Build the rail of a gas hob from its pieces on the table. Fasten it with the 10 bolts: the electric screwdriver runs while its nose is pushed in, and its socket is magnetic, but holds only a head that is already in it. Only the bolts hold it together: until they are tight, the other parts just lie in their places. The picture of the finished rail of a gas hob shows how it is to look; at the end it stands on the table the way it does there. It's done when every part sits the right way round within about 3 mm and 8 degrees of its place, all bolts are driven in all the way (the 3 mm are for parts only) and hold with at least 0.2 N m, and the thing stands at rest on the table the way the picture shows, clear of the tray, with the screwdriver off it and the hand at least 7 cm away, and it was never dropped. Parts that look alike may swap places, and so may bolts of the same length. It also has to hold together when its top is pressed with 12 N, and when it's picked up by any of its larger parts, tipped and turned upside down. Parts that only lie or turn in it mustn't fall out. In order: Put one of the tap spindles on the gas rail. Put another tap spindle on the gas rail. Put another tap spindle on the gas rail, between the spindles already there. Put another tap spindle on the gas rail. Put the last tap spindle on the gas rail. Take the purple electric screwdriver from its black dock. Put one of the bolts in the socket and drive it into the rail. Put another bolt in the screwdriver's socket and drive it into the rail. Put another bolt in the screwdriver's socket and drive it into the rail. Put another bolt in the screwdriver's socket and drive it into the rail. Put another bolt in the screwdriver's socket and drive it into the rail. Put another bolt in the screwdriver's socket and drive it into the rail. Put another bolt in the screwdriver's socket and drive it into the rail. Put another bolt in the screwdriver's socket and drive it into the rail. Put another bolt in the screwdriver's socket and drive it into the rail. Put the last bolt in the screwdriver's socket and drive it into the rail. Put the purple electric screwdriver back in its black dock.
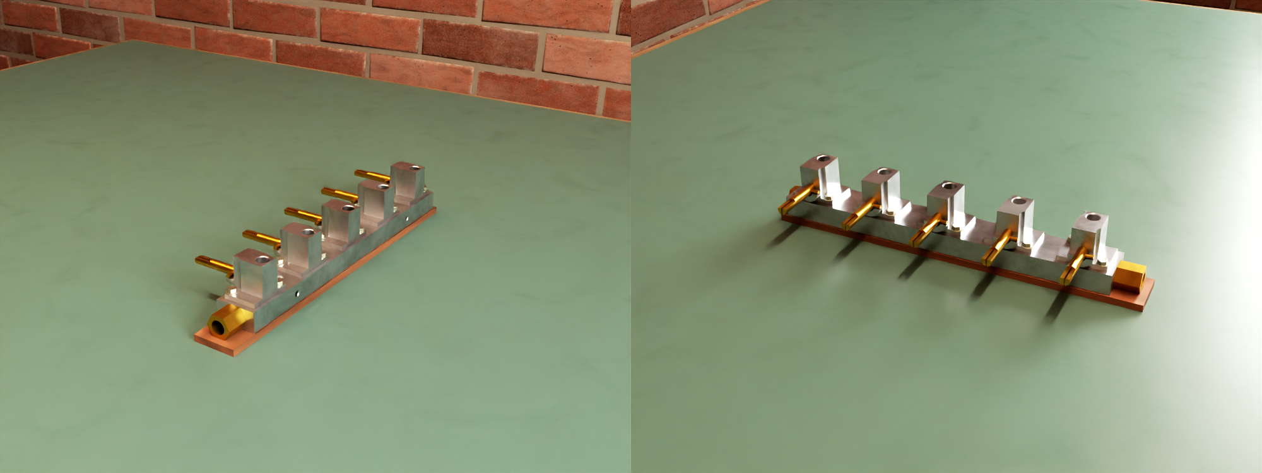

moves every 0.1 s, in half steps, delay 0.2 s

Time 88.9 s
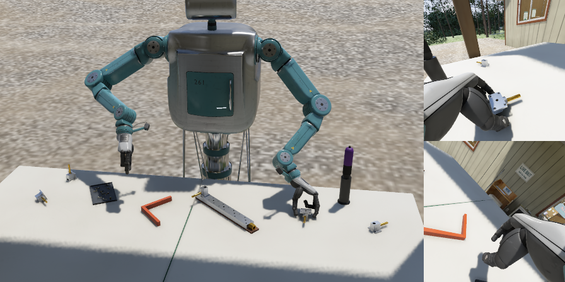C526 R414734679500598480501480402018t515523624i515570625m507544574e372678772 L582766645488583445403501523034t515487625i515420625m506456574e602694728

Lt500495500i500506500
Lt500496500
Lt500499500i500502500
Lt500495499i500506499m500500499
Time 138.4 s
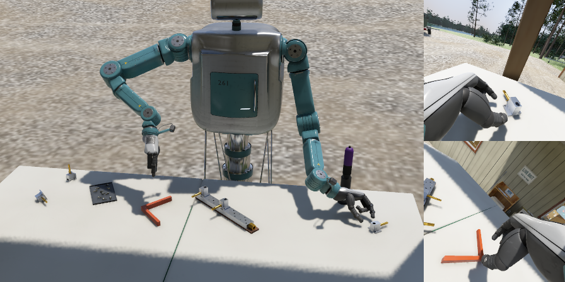C526 R440734674500598480501480402025t515519624i515574626m507544574e392664758 L635764636537558428411499454024t515480625i515426625m506456574e594710725

L513482471500502500500
L517482467500504500500
L517492469
L512506477
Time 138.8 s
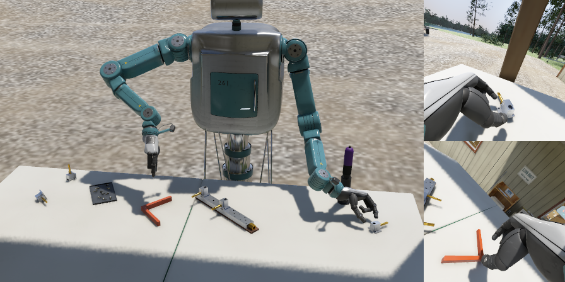C526 R440734674500598480501480402025t515519624i515574626m507544574e392664758 L637761631536558427411499455024t515480625i515426625m506456574e595708722

L507510484
L505508488
L504506491
L503504494
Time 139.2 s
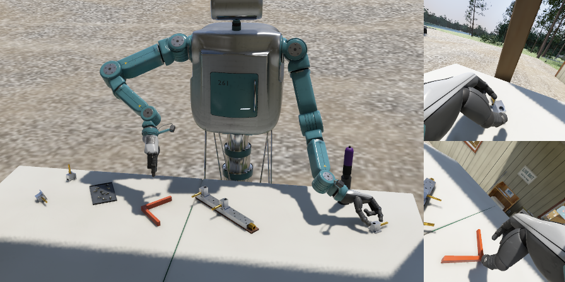C526 R440734674500598480501480402025t515519624i515574626m507544574e392664758 L640762627536558427410499456024t515480625i515426625m506456574e595705716

L502502496
hold
hold
Lt500497500i500502500
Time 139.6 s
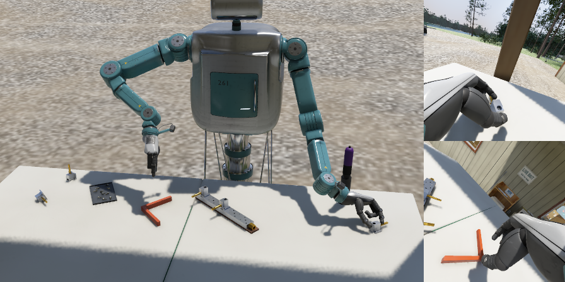C526 R440734674500598480501480402025t515519624i515574626m507544574e392664758 L640763625536558427410499456024t515480625i515426625m506456574e594703713

Lt500495499i500503499
Lt500491499i500507499m500500498
Lt501488497i501511498m500500497
Lm500500497
Lt500491498i501508498m500500497
Li501508498m500500497
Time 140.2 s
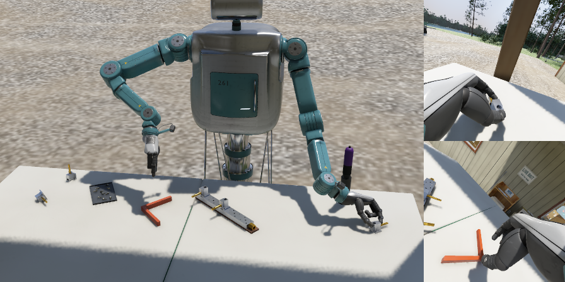C526 R440734674500598480501480402025t515519624i515574626m507544574e392664758 L640763625536558427410499456013t516472624i516432625m507456571e594703713

Lt500490498i501510498m500500497
Lm500500497
Lt501489498i501510498m500500497
Li501511497m500500497
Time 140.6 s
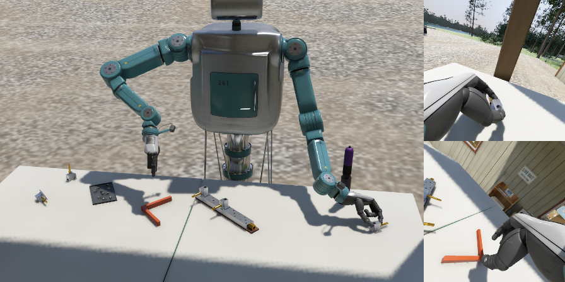C526 R440734674500598480501480402025t515519624i515574626m507544574e392664758 L640763625536558427410499456012t515472624i516433625m507456568e594703713

Lm500500497
Lm500499498
Lt501488497m500499498
hold
